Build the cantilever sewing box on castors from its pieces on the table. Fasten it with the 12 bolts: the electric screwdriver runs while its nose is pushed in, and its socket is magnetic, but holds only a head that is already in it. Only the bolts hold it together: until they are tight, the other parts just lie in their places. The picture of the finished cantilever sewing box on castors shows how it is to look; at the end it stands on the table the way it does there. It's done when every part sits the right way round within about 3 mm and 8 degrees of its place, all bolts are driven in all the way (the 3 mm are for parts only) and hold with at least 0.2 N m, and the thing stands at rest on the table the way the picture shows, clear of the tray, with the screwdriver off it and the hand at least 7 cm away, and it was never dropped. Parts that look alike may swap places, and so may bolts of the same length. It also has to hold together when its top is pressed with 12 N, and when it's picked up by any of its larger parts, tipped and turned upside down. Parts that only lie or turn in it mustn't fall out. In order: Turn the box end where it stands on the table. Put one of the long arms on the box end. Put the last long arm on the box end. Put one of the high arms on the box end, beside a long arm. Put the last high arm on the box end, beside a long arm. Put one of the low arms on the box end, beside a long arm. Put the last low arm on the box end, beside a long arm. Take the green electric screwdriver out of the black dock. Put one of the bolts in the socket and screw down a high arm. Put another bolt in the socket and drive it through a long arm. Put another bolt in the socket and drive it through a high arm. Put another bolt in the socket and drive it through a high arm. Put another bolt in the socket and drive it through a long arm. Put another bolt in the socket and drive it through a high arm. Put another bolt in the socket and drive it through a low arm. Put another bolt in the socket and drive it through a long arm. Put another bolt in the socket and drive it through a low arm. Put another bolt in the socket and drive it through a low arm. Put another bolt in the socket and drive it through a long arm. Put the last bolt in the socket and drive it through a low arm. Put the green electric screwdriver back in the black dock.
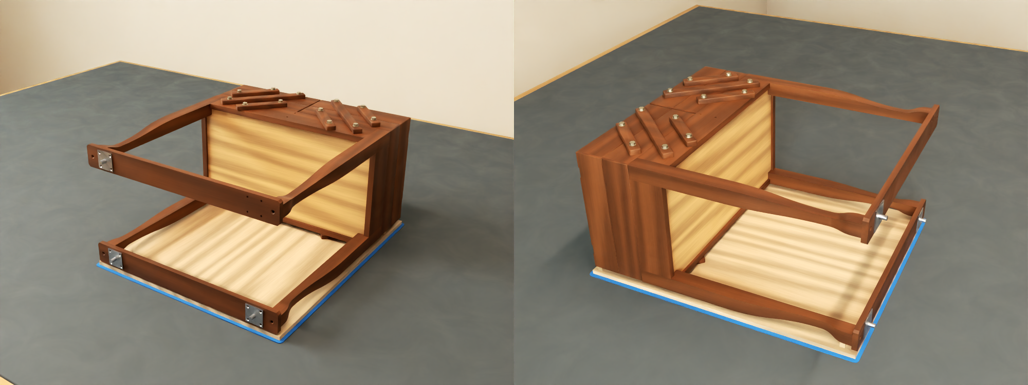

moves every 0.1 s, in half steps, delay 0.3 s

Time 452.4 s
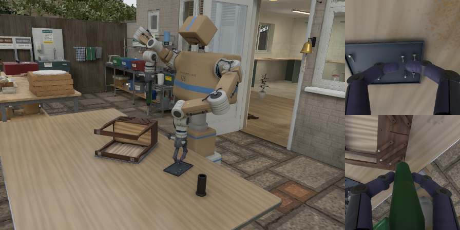C515 R465579649497600503517498599023t500481645i500521646e450490696 L516653574500600499557501582010t500513630i500487631e557563550

hold
R502500501
hold
hold
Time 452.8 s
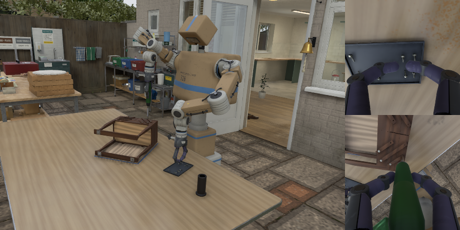C515 R465580649497600503517498599023t500481645i500521646e450491696 L516653574500600499557501582010t500513630i500487631e557563550

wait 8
R502498504
R502506504
R501512503
R501516503
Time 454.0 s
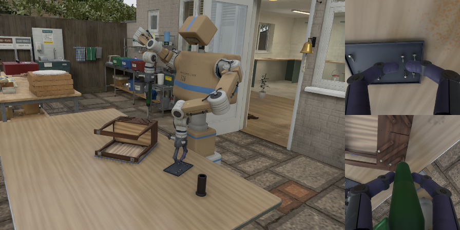C515 R465580649497600503517498599023t500481645i500521646e450491695 L516653574500600499557501582010t500513630i500487631e557563550

R501516503
R502514504
R502512504
R501514506
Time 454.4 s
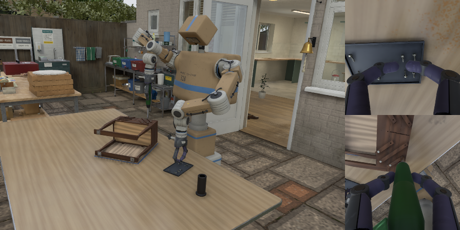C515 R465583649497600503517498599022t500481645i500521646e449493694 L516653574500600499557501582010t500513630i500487631e557563550

hold
Ri500460478
hold
hold
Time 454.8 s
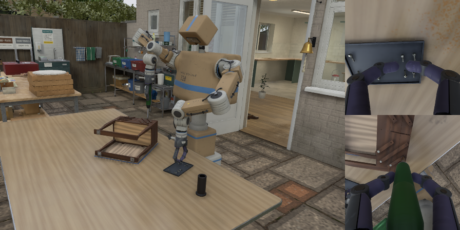C515 R465583648497600502517498599022t500482645i500521646e449493694 L516653574500600499557501582010t500513630i500487631e557563550

hold
Re485534490
R499514504e483534489
R499516504
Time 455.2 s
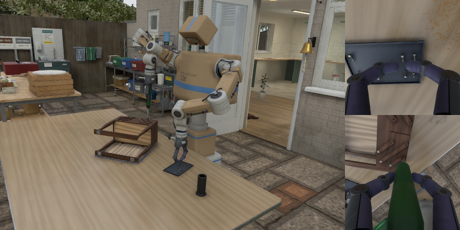C515 R465583648497600502517498599022t500482645i500521646e449493694 L516653574500600499557501582010t500513630i500487631e557563550

hold
hold
L501502503500496500500
L502508501500492500500
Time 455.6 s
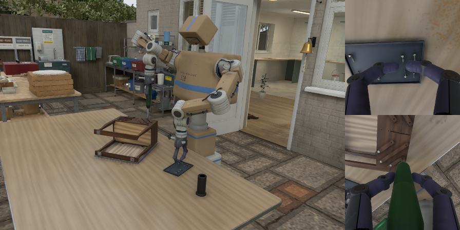C515 R465583648497600502517498599022t500482645i500521645e447496694 L516653574500600499557501582010t500513630i500487631e557563550

R500516507 L502512501500492500500
L504514501500492500500
L503512499502494501500
L502510501
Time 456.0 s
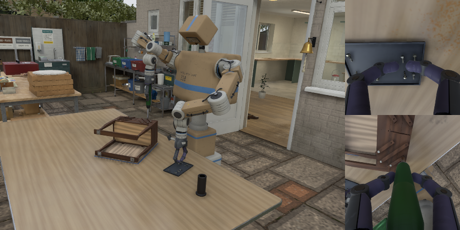C515 R465584648497600502517498599022t500482645i500521645e447496694 L516655574500600499553500585010t500513630i500487631e557564551

L501508503500498500500
L501506503
R500516507 L499504502
Lt500501500
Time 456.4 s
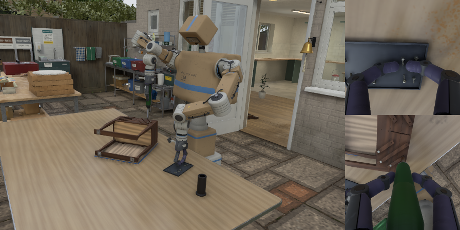C515 R465584648497600502517498599022t500482645i500521645e447496694 L516658574500600500550500586010t500513630i500487631e558565551

hold
R499516504503500499500
Li500499501
Lt500501501
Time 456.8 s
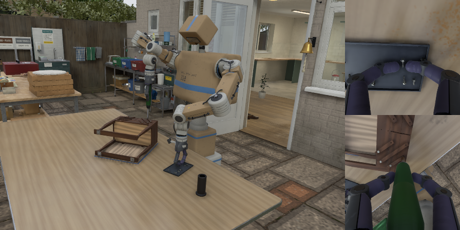C515 R465584648497600502517499599022t500482645i500521645e447496694 L516658574500600500550500587009t500513629i500488630e558566551

Li500498501
R500516507 Li500498502
Lt500500501i500500501
Lt500498500i500503499
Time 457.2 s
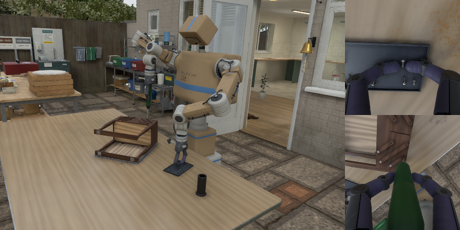C515 R465584648497600503517498599022t500482645i500521645e447496693 L516658574500600500550500587009t500514629i500488630e558566551

Lt500497499i500505498
Lt500497499i500505498
R500516507 Lt500497499
Lt500499500i500502500
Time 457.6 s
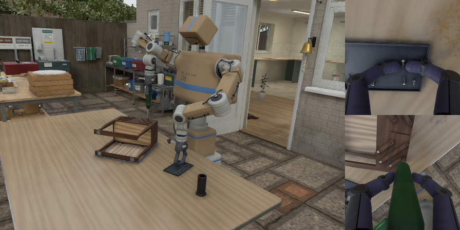C515 R465584648497600503517498599022t500482645i500521645e447496693 L516658574500600500550500587005t500512629i500490629e558566551

L501500503t500498500i500502500
Li500502500
Lt500498500i500502499
R501516506 Li500502500
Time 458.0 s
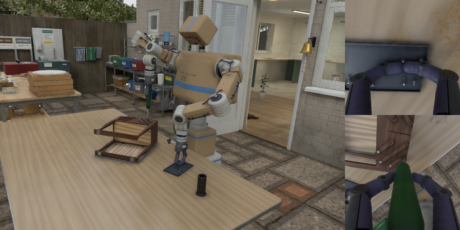C515 R465584648497600503517498599022t500482645i500521645e447496693 L516659574500600500550500586000t500509628i500493628e558566552

Li500503499
Lt500498500
R500516507
L502498501
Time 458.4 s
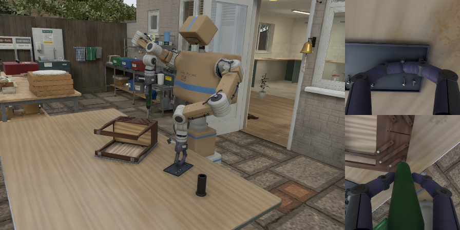C515 R465584648497600503517498599022t500482645i500521645e447496693 L516659574500600500550500586000t500508628i500494628e558566552

L502496501
hold
L499492502i500504499
L499490502t500498499
